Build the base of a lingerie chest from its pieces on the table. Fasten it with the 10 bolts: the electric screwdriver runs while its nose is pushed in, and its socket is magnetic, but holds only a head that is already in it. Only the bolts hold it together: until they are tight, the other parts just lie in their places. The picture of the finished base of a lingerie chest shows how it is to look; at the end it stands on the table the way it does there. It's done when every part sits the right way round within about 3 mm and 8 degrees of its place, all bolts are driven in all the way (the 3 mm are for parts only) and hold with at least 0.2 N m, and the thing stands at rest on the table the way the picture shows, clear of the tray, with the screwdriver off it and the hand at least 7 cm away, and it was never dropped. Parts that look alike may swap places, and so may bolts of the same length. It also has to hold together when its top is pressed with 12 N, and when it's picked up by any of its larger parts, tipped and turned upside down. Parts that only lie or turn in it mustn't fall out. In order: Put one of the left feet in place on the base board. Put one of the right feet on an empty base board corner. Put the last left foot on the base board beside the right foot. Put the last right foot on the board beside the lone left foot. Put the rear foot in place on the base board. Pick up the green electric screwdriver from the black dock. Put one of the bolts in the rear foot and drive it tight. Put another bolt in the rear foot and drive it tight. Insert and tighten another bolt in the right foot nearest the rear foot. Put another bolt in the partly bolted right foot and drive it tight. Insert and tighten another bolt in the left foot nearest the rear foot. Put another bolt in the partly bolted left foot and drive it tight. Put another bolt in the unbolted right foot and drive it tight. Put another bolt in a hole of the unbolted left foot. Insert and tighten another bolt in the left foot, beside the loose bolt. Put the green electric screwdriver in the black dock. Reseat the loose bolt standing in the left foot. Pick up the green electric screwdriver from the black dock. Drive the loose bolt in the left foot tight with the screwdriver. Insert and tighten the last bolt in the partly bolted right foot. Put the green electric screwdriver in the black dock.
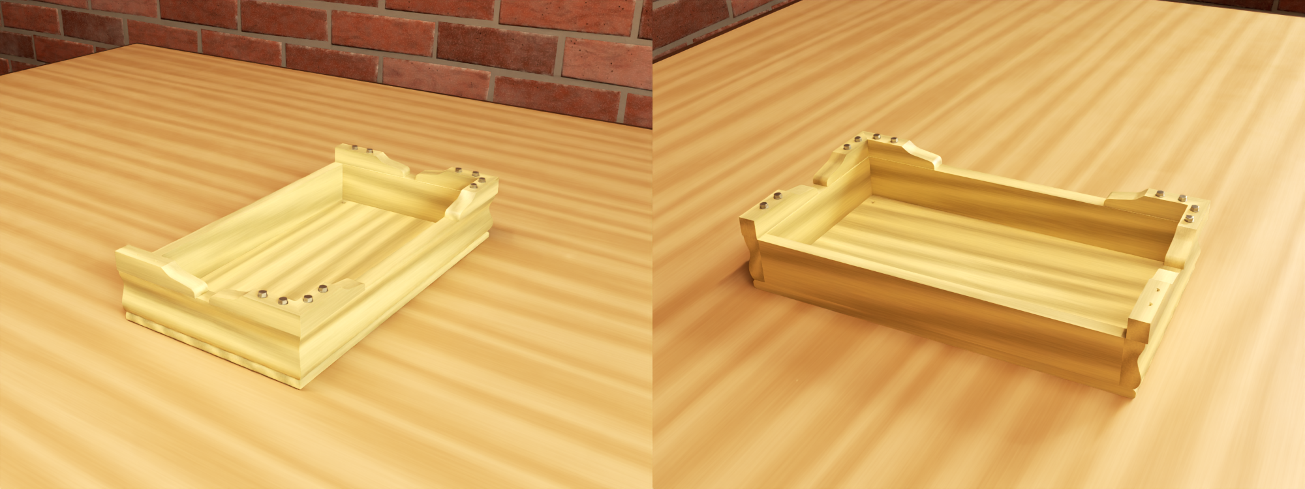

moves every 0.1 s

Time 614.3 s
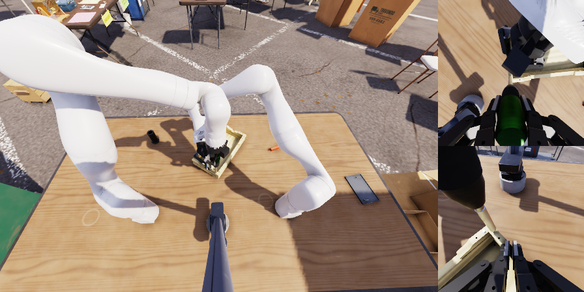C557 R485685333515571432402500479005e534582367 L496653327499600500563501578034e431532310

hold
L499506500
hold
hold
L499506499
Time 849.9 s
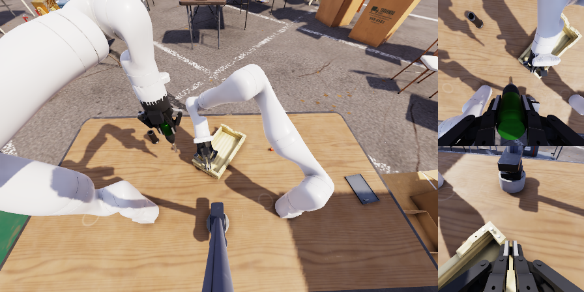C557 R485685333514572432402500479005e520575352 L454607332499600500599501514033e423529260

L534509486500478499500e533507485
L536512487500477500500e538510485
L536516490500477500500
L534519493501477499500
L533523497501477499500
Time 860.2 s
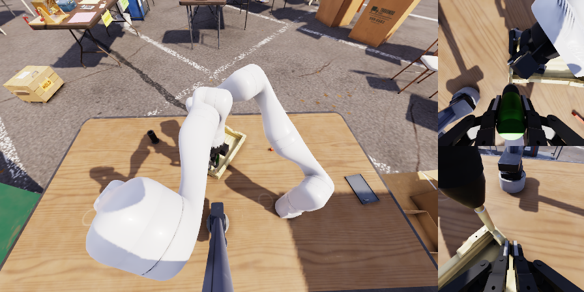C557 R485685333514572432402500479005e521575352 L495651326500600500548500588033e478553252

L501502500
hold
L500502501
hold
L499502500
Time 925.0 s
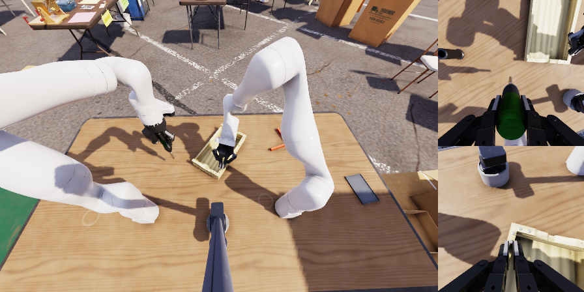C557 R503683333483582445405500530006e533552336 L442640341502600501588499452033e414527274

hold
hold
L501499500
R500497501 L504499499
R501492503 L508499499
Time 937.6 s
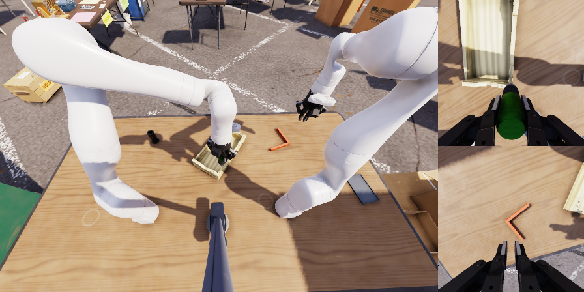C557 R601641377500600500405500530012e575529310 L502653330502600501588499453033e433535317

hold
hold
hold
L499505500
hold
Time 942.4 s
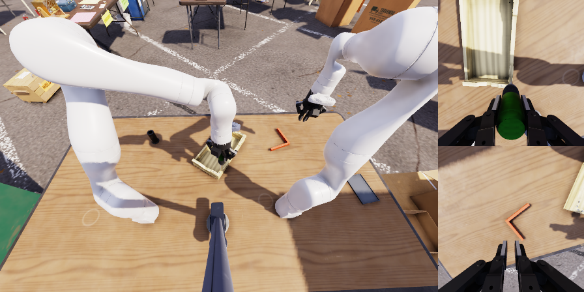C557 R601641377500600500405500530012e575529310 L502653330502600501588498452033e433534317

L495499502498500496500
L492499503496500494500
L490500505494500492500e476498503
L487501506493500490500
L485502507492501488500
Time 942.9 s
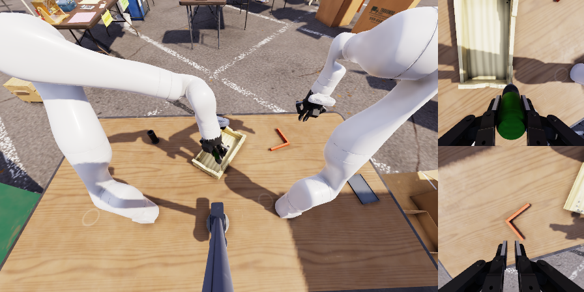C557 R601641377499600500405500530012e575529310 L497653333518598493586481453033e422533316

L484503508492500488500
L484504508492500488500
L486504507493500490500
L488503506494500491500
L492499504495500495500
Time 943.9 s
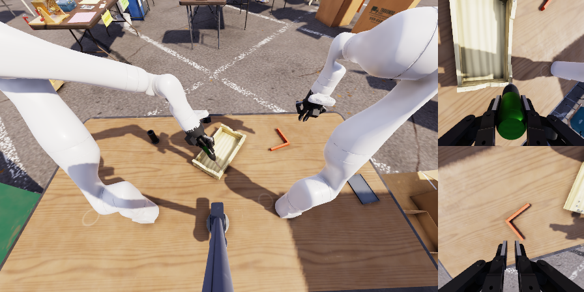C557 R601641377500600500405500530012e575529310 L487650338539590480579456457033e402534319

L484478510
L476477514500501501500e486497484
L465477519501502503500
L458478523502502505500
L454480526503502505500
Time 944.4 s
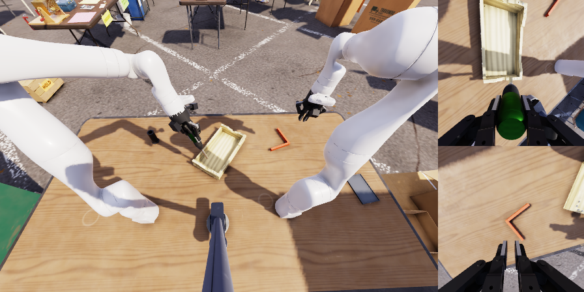C557 R601641377499600500405500530012e575529310 L471638347535592482580461454033e396532309

L454482526504503505500
L453485526504503506500
L453486526503502506500
L451486527503502506500
L451486527504502506500
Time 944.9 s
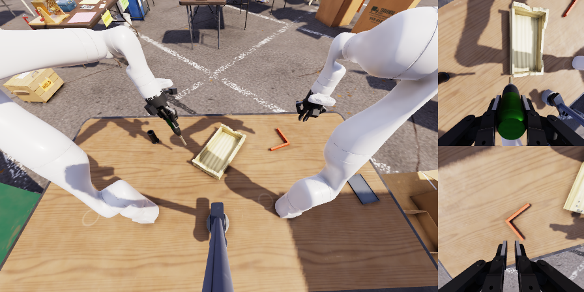C557 R601641377500600500405500530012e575529310 L449631360526596487581471448033e394531303

L451486527504502507500e490503502
L452486526503503507500
L452486526503503506500
L452487525504502506500
L451490526504502506500
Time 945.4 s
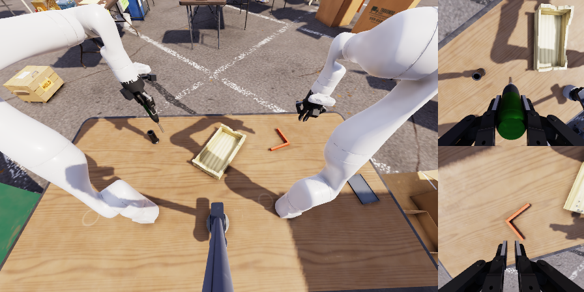C557 R601641377500600500405500530012e575529310 L421623374514599494581485443033e389532304

L451496527504503506500
L453509526503503507500
L459523523503502507500
L471538517503502506500e485509513
L481547511503502505500
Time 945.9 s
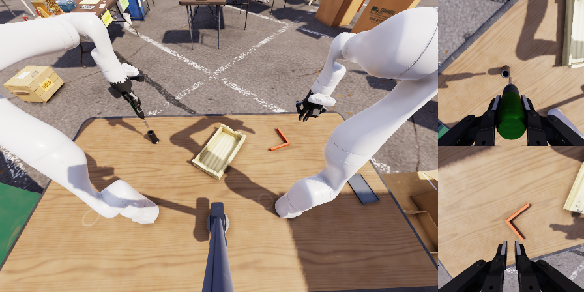C557 R601641377500600500405500530012e575529310 L401634386504600498579496439033e381537312

L491553506
L497553502502501501500
L500549499
L501541499
L502532500
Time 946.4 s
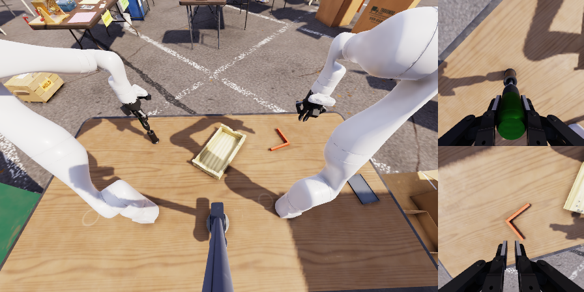C557 R601641377500600500405500530012e575529310 L399659387502600500578498438033e376542320

L501525500
L501516500
L501510500
L500505500
hold
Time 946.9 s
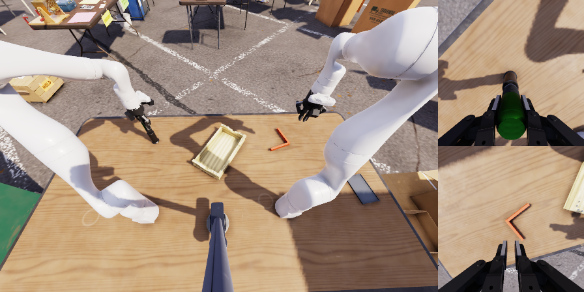C557 R601641377500600500405500530012e575529310 L399666387502600500578499438033e375544324

L500501499
hold
hold
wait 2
L500500499499500500522
hold
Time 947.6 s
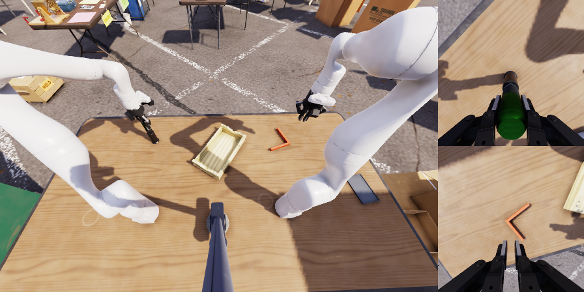C557 R601641377500600500405500530012e575529310 L399666387502600501578499438033e375544324

hold
hold
hold
L500498501
L500495501
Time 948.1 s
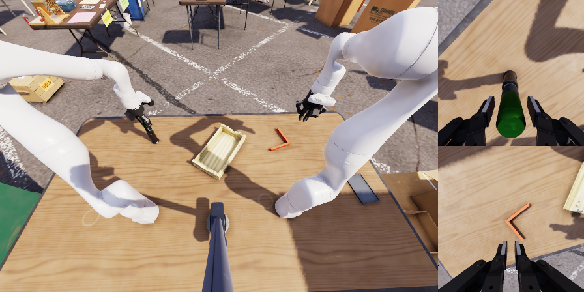C557 R601641377500600500405500530012e575529310 L399666387502600500578499438055e375544324

L500488500
L499482500e500496490
L499474501
L499467500
L500462500
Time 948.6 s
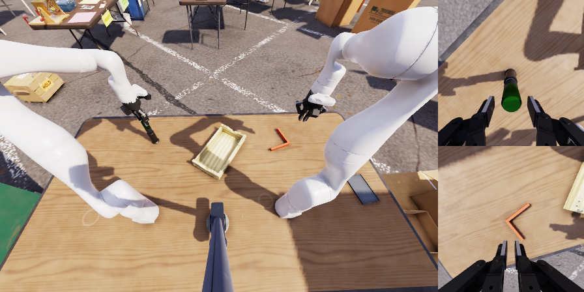C557 R601641377500600500405500530012e575529310 L399655387502600500578499438055e377541319

L499462499
L500466500
L500472500
L500480500
L499487500
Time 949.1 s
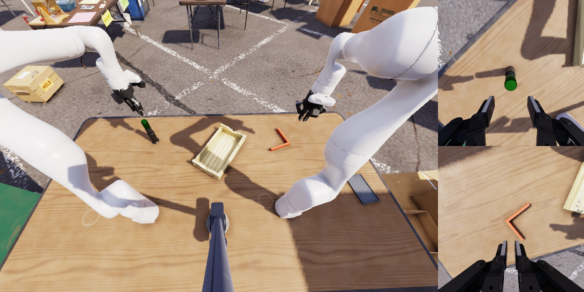C557 R601641377500600500405500530012e575529310 L399638387502600501578499438055e381537313

L500493500
L500496500
hold
hold
hold
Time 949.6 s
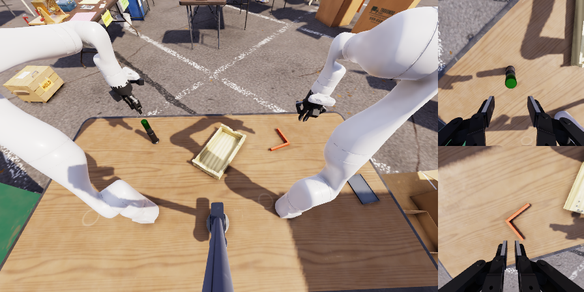C557 R601641377500600500405500530012e575529310 L399636387502600500578499438055e381537312

hold
hold
hold
hold
hold
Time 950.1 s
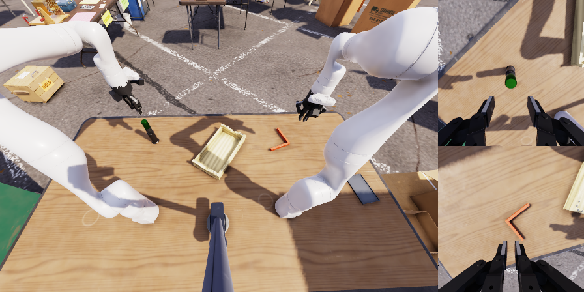C557 R601641377500600500405500530012e575529310 L399636387502600500578499438055e381537312

done
